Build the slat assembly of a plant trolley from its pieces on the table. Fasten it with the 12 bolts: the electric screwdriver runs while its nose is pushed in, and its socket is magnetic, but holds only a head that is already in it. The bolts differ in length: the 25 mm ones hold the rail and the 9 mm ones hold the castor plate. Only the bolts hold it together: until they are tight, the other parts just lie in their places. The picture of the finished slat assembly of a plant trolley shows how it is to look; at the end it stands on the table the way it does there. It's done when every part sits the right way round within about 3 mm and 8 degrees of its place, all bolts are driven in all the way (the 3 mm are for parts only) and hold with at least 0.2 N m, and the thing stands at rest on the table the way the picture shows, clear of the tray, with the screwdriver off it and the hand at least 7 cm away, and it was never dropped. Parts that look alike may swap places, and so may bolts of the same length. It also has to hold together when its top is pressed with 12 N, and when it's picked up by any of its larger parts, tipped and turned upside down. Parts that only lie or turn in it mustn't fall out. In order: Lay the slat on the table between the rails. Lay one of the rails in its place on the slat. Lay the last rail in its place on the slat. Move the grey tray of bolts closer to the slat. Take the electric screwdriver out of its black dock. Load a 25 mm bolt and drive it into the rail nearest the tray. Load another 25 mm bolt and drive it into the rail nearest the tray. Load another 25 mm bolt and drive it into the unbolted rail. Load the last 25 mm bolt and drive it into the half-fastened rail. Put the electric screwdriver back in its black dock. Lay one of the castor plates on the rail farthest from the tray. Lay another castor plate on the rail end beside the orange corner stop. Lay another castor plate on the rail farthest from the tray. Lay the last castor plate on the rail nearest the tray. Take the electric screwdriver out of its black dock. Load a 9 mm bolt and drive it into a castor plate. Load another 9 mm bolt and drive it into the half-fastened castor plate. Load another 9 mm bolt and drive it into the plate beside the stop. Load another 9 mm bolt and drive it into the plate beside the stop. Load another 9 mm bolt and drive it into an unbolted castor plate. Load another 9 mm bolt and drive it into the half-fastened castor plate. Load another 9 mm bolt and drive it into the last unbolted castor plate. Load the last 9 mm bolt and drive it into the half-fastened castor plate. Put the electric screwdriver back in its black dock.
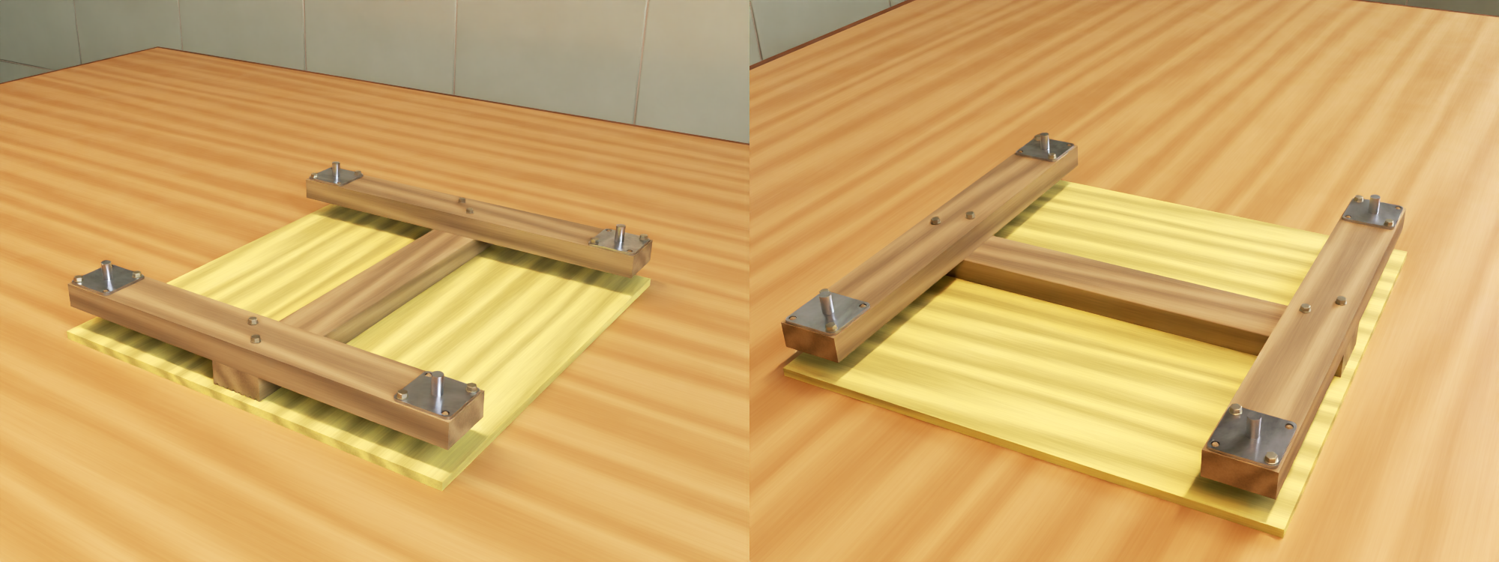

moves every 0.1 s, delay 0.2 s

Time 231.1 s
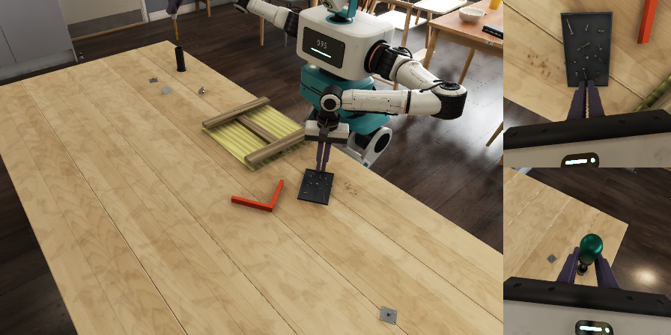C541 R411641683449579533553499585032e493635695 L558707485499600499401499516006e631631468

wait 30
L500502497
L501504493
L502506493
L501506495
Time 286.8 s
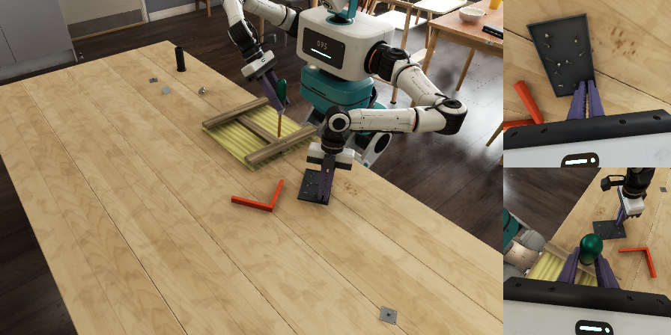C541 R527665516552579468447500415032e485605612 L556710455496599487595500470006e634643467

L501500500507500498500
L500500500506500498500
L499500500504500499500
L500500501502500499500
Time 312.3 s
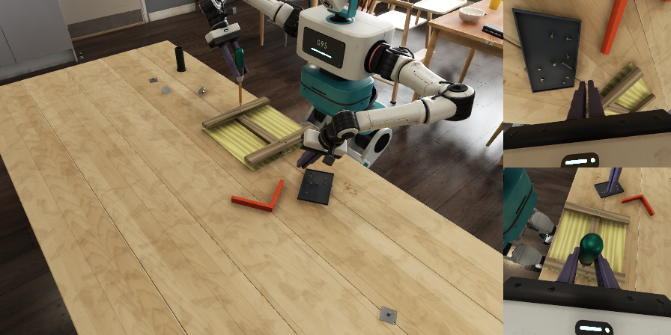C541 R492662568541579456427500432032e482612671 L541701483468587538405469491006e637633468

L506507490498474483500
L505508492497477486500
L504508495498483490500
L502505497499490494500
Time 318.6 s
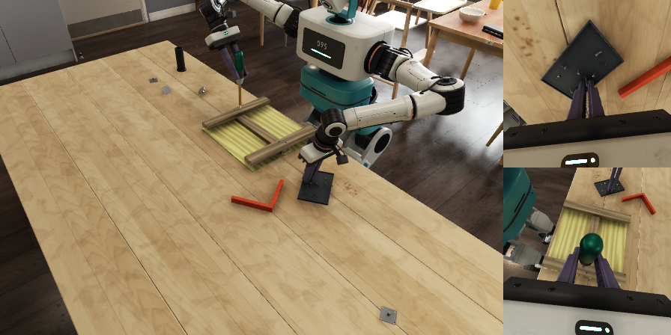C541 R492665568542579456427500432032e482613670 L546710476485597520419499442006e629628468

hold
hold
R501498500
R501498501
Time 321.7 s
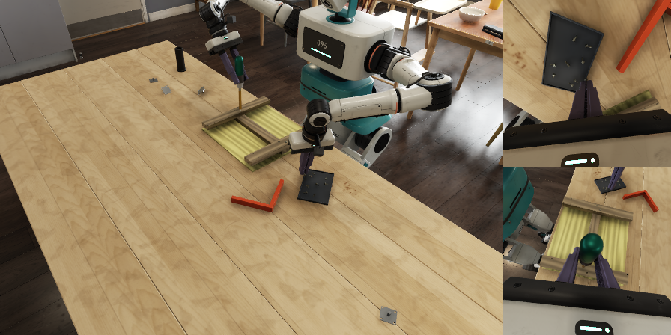C541 R492669567542579455427500432032e481613670 L542705482496598521401499488002e620625468

R499506500 L489506518501534500500
L492507516502530500500
R499505499 L494507513502525500500
L496507508502516500500
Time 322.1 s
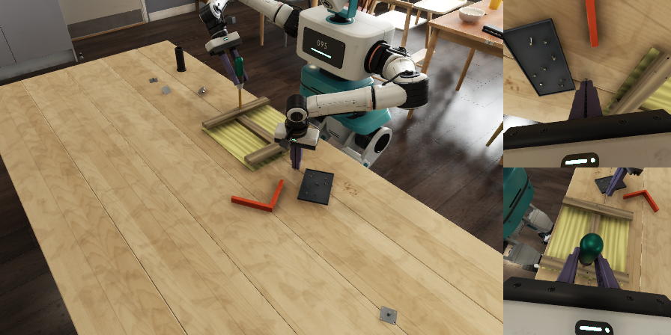C541 R491670567542579455427500432032e481614670 L537707490509597521408500540002e605624470

R500504499 L497507504501509500500
R502504500 L498505501501504500500
L499503500500501499514
R501504502 L500501500500500500508
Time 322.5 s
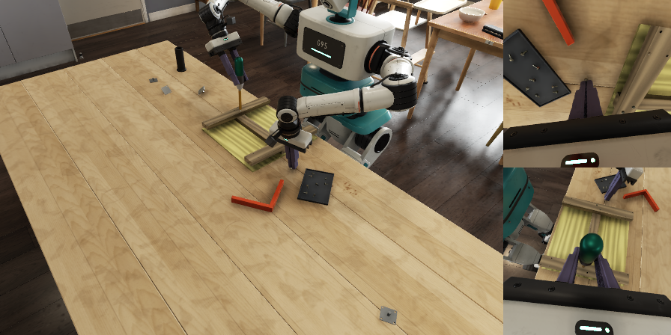C541 R492670567542580456427500432032e481614670 L536710493514597521420499560002e598627471

R500504502
R500505502
R499505502
hold
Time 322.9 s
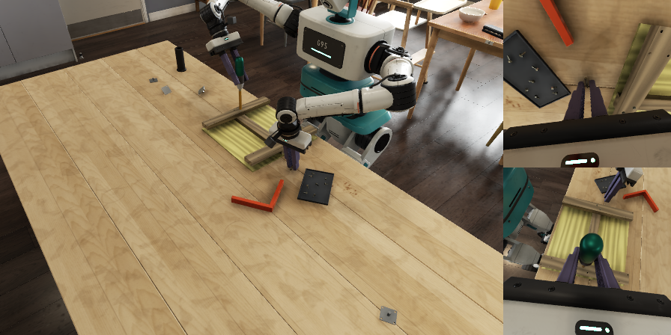C541 R492670568541579455427499432032e481614671 L536711493514597521420499560010e598627471

R498505501501500500500
R498505500 L500501500497500502500
R499505499 L500502500493500505500
L501502500490500507500
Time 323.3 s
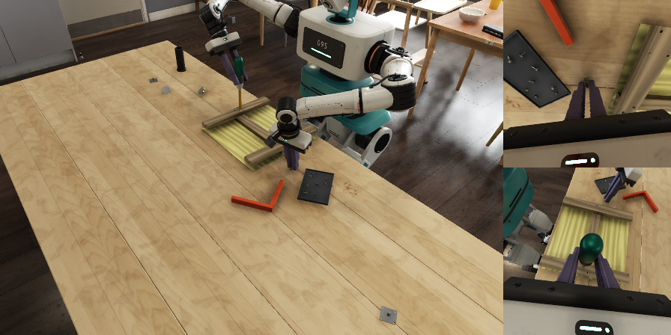C541 R491670568542578455427500432032e481615671 L536711493514597520420499560010e598627471

R501504499 L500501500489500507500
R501505500 L500501500491500507500
L500501500493500506503
R500505501 L500501500496500503503
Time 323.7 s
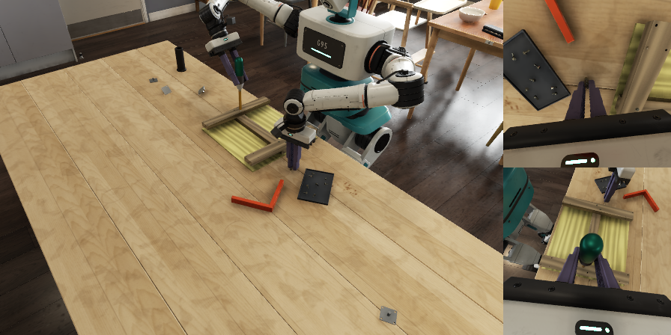C541 R491670568542579455427500432032e481614670 L536711494504600505420500560010e602624470

L500500500498500501503
L500500500500500500497
hold
L499500500500500500500
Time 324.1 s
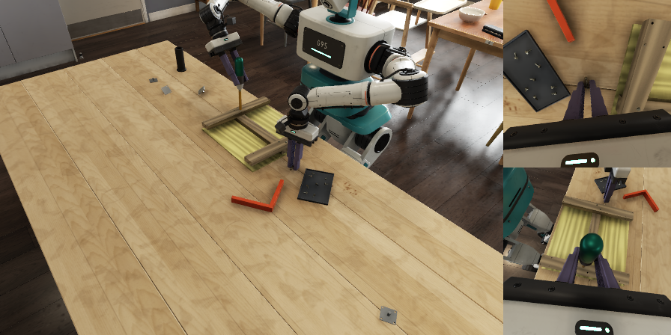C541 R491670568542579455427500432032e481614671 L536711494499600500420499560013e605623470

hold
hold
hold
hold
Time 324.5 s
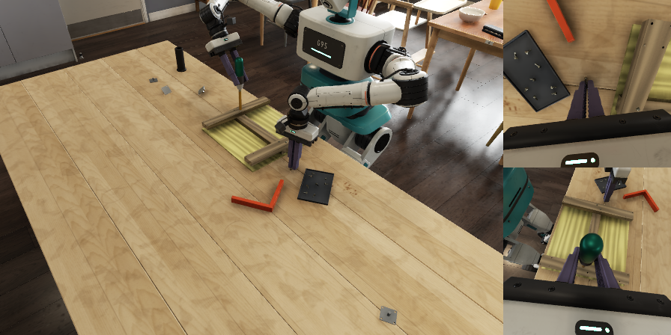C541 R492670568542579455427500432032e481614671 L536711494499600500420499560006e605623470

hold
hold
hold
R500505500 L500501499
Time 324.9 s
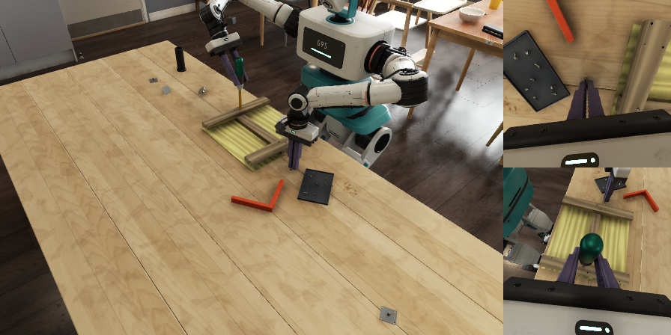C541 R492670568542579455427500432032e481614671 L536711494499600500420499560006e605623470

L499501498
L499501497e498497501
R500505501 L498500497
L497500497
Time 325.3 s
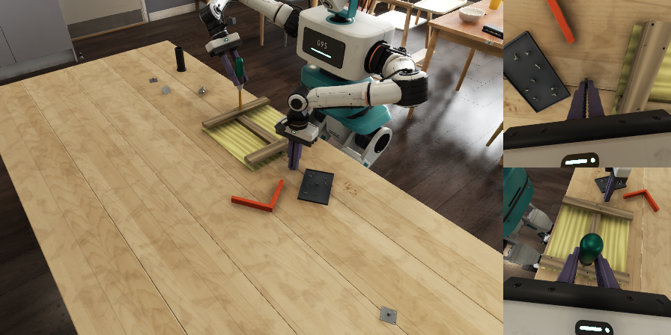C541 R491670568542579455427500432032e481614671 L536712493499600500420499560006e604623470

L498500498
R499505500 L498500498
L498501497
R500505500 L498501497
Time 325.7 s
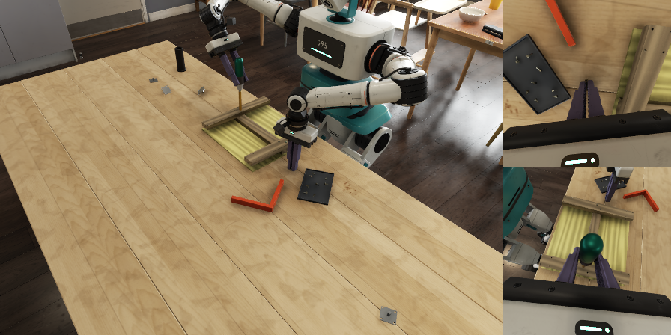C541 R491671568542579455427500432032e481615671 L535711492499600500420499560006e604622470

L497500497
L497500498
R500505500 L498500498
L498500498
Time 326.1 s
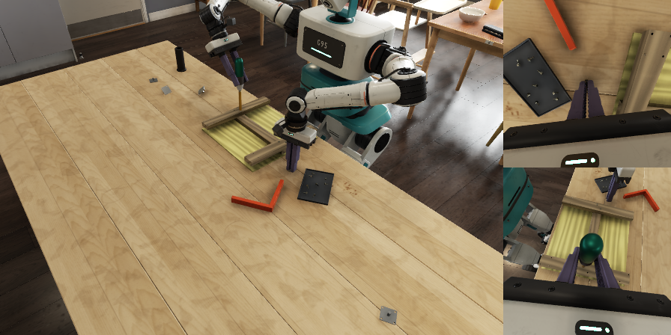C541 R491671568542579455427500432032e481614671 L534711491499600500420499560006e603623470

R500505500 L498501499500500500495
hold
R500505501
L500500499
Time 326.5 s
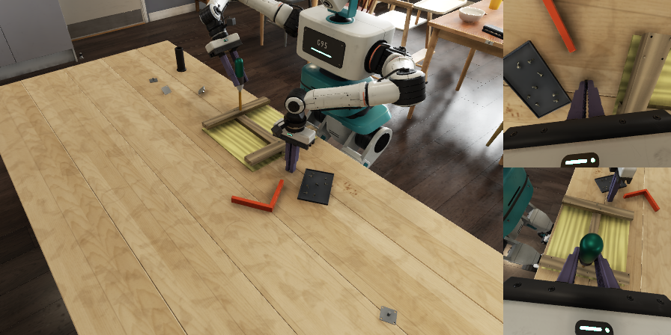C541 R491671568542579455427500432032e481614671 L533712490499600500420499560002e603623470

hold
R500506500
hold
hold
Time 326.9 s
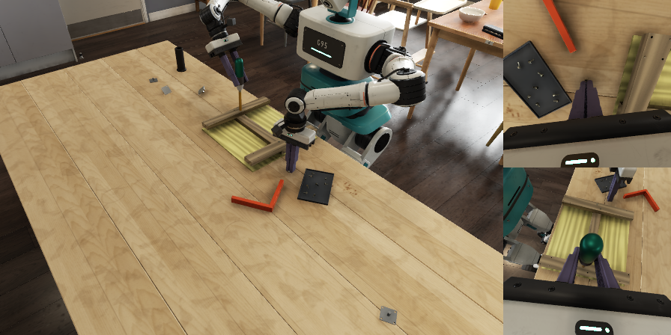C541 R491671568542579455427500432032e481615671 L533712490499600500420499560002e603623470

hold
hold
R499506501
hold
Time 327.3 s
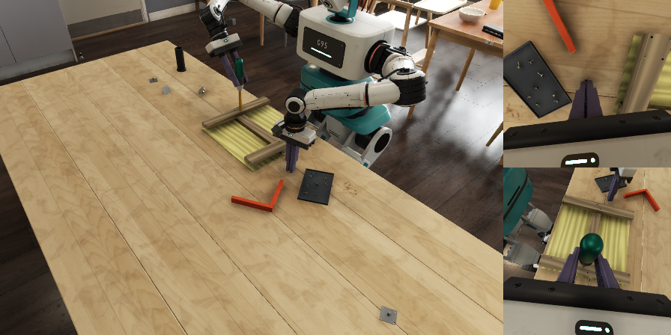C541 R491671568542579455427500432032e481615671 L533712490499600500420499560002e603623470

hold
R500506500
hold
hold
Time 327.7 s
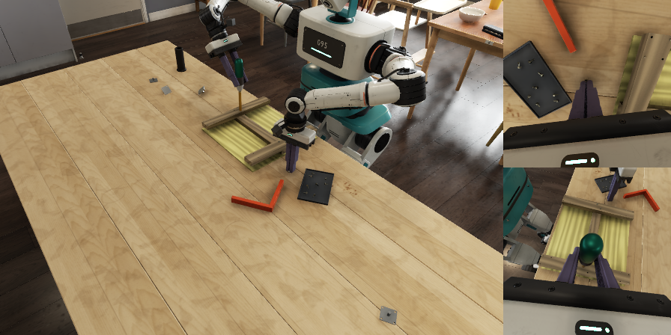C541 R491671568542579455427500431032e481615671 L533711490499600500420499560002e603623470

hold
hold
R500506501
R500507501
hold
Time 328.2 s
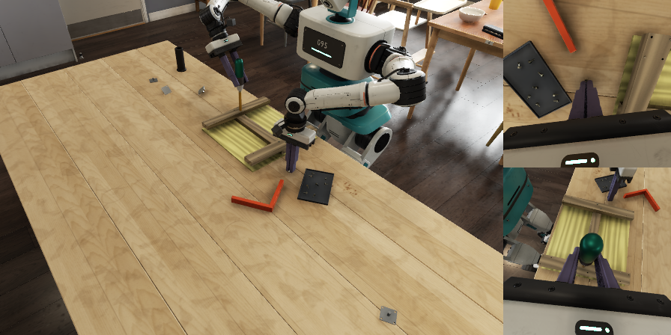C541 R491671568542579455427500432032e481615671 L533712490499600500420499560002e603623470

hold
R500507500
hold
hold
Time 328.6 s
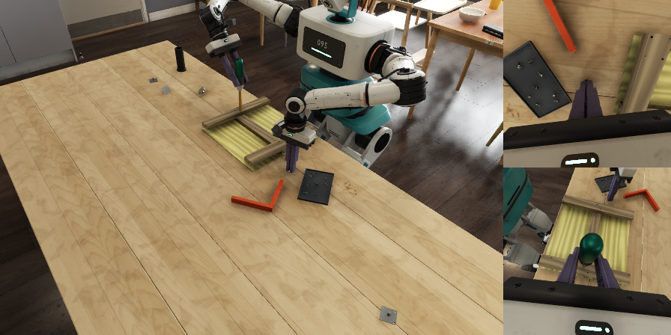C541 R491671568542579455427500432032e481615671 L533711490499600500420499560002e603623470

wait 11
R500506500
R499503500500498500500
R499500500500497500500
R500499499500497501500
R500498499500498501500
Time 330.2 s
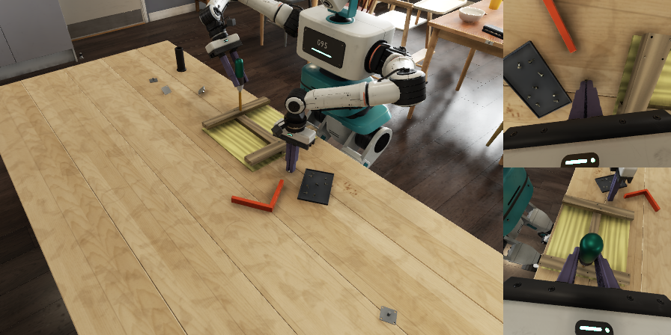C541 R491671568543579456428500430032e481615670 L533712490499600500420499560002e603623470

R499497499
R499496499
R500494499
R500494499
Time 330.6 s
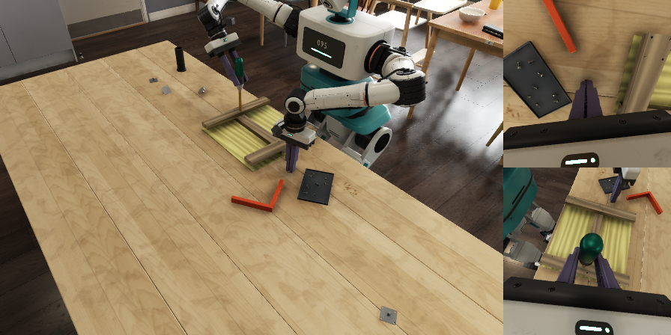C541 R491670568544579457430501429032e480614669 L533712490499600500420499560002e603623470

R500497500
hold
hold
hold
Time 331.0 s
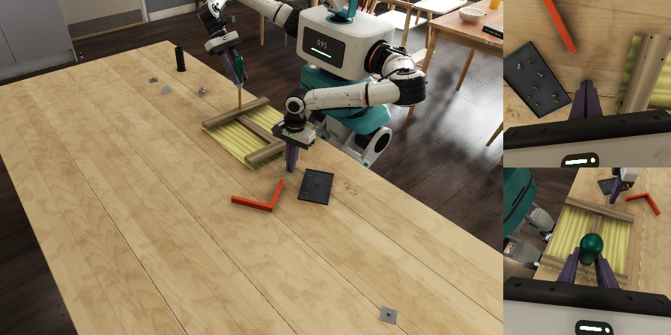C541 R491669567543579457430500429032e481614669 L533711490499600500420499560002e603623470

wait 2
R501498499 L500499501500501500500
R503495498 L499496501501502501500
R507490491 L498493502504506504500
R511486482 L499491503507511508500
R514483472 L498490505509517512500
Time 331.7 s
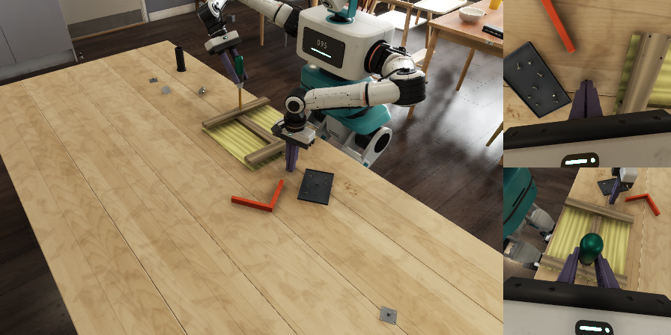C541 R492667566543579457430500429032e480612667 L533710490498600501422497562002e605623470

R517483465500501500500 L496489507512522516500
R522483460e503479464 L496490508513525519500
R525482457499502500500 L496490510512526522500
R527481456 L496489511510525525500
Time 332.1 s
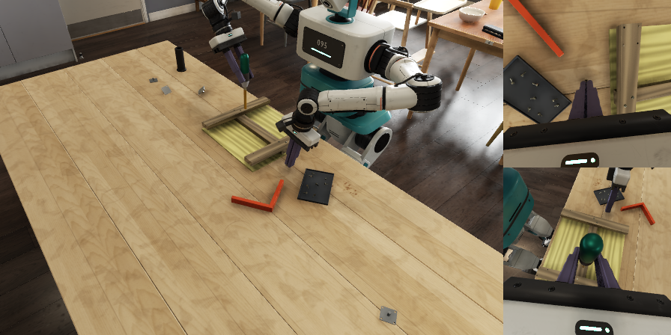C541 R499660553543579457429500429032e480604654 L532706493481596520445473579002e620630467

R527482456 L496488511508524526500
R527484456500501500500 L495488511507523528500
R526486458 L495488511506522529500
R525488458499501500500 L496488510505520530500
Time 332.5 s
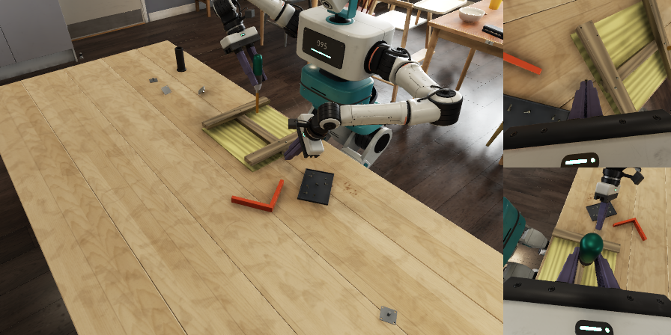C541 R511653533542580457429500430032e484597635 L530701498459580544493449586002e633639467

R524491458 L496487510503517532500
R520496464499501500500 L495488511502515533500
R515503475 L495489512501514534500
R508506485499501499500 L493489512501511535500e501517502
